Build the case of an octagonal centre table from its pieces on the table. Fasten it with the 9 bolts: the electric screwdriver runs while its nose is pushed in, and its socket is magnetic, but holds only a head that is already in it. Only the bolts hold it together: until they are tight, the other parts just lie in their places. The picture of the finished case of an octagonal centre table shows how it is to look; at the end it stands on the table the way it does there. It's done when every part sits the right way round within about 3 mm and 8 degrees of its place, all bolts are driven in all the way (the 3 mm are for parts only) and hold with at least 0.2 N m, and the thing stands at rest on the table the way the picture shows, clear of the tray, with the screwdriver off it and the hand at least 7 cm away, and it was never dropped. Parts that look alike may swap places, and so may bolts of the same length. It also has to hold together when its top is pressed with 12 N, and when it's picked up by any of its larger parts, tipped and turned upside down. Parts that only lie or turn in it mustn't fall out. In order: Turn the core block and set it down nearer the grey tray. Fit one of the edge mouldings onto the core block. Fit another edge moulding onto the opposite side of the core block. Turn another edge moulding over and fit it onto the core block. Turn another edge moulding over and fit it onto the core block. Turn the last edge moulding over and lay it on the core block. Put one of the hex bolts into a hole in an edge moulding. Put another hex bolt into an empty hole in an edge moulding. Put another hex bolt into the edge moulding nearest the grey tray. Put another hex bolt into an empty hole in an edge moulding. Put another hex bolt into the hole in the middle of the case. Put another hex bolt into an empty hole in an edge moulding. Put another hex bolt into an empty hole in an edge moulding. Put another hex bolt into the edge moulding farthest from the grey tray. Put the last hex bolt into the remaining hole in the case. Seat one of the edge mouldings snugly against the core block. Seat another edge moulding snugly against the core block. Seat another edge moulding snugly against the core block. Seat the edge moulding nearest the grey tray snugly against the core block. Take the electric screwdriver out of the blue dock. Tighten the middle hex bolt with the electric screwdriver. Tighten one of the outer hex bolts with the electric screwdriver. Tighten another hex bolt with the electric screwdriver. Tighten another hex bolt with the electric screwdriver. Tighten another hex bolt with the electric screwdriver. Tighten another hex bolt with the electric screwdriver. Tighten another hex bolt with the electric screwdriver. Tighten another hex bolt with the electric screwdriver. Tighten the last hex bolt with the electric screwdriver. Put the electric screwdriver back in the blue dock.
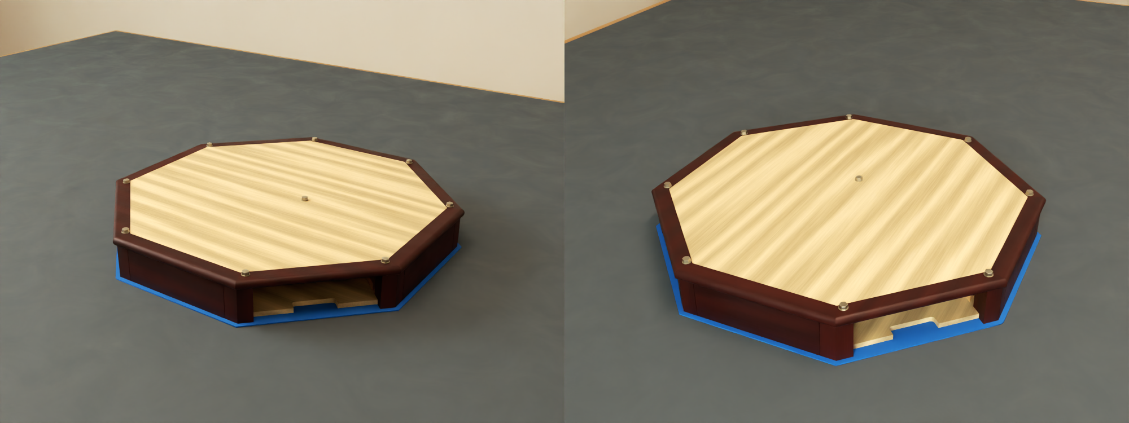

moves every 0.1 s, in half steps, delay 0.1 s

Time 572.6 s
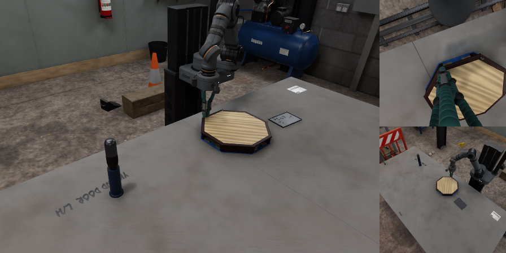C531 R525664547500600501542499591009e545555590

hold
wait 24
R500498500
R502486500
R504472500500498500500
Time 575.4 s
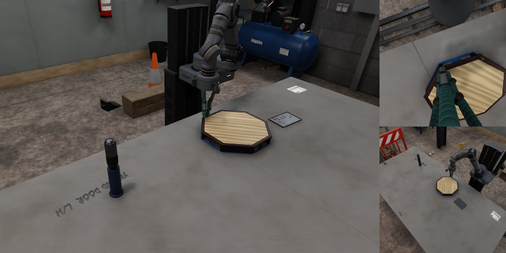C531 R525664547500600501542499591009e545555590

R520470503500478500500
R538478505500454500500
R555490508500430500500
R563498507500414500500
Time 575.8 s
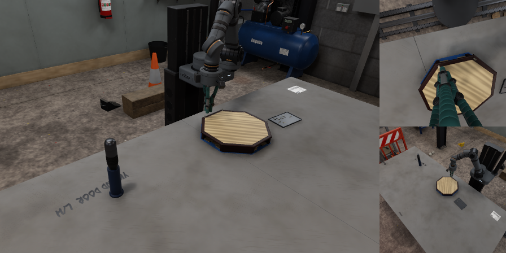C531 R530658548500600500526500597009e548552593

R565502509500408500500
R565502509500406500500
R565502509500404500500
R567502507502406498500
